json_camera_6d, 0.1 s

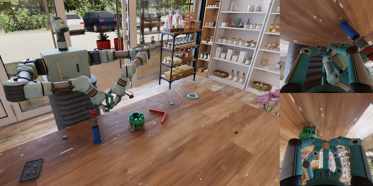R -191 88 1032, 46 58 67, -17 -68 71, 20, tips 0 -19 132, 15 8 132, -16 8 132. L -179 78 1036, -44 87 24, 26 38 -89, 15, tips 0 20 146, 6 -4 142, -16 -11 146. Base. Camera 1460, -1 -89 -46
{"right": {"position": [-0.191, 0.088, 1.032], "rotation": [-0.871, 0.440, 0.219, -0.167, -0.684, 0.710], "gripper": 0.020, "thumb": [0.000, -0.019, 0.132], "index": [0.015, 0.008, 0.132], "middle": [-0.016, 0.008, 0.132]}, "left": {"position": [-0.179, 0.078, 1.036], "rotation": [0.860, 0.331, 0.388, 0.257, 0.377, -0.890], "gripper": 0.015, "thumb": [0.000, 0.020, 0.146], "index": [0.006, -0.004, 0.142], "middle": [-0.016, -0.011, 0.146]}, "base": [0.000, 0.000, 0.000]}

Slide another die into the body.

{"right": {"position": [-0.191, 0.088, 1.032], "rotation": [-0.871, 0.439, 0.219, -0.166, -0.685, 0.710], "gripper": 0.006, "thumb": [0.000, -0.020, 0.132], "index": [0.014, 0.008, 0.132], "middle": [-0.016, 0.008, 0.133]}, "left": {"position": [-0.178, 0.078, 1.037], "rotation": [0.860, 0.331, 0.388, 0.256, 0.377, -0.890], "gripper": 0.000, "thumb": [0.000, 0.011, 0.142], "index": [0.006, -0.003, 0.142], "middle": [-0.007, 0.000, 0.140]}, "base": [0.000, 0.000, 0.000]}
